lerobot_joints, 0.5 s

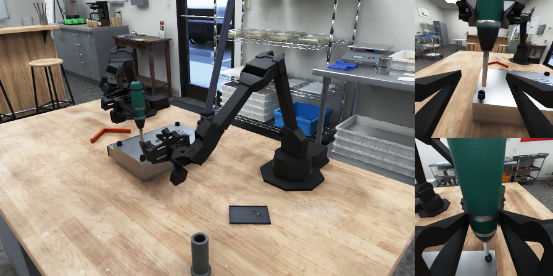R joints 48 39 54 66 43 106, 422 120 241, 2 95 -32, 100 -2 0, 37. L joints 15 20 115 99 75 44, 423 170 161, 3 -100 -7, -100 -3 0, 66. Camera 943 953 587, -64 -65 -41, -71 71 -2
{"right_j1.pos": 47.9, "right_j2.pos": 39.0, "right_j3.pos": 54.3, "right_j4.pos": 65.5, "right_j5.pos": 42.9, "right_j6.pos": 106.0, "right_grip.pos": 56, "left_j1.pos": 15.2, "left_j2.pos": 20.2, "left_j3.pos": 115.2, "left_j4.pos": 99.3, "left_j5.pos": 75.1, "left_j6.pos": 43.8, "left_grip.pos": 100}

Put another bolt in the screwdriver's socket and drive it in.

{"right_j1.pos": 47.5, "right_j2.pos": 39.4, "right_j3.pos": 55.4, "right_j4.pos": 67.3, "right_j5.pos": 42.6, "right_j6.pos": 103.8, "right_grip.pos": 41, "left_j1.pos": 15.2, "left_j2.pos": 20.2, "left_j3.pos": 115.2, "left_j4.pos": 99.3, "left_j5.pos": 75.1, "left_j6.pos": 43.8, "left_grip.pos": 100}
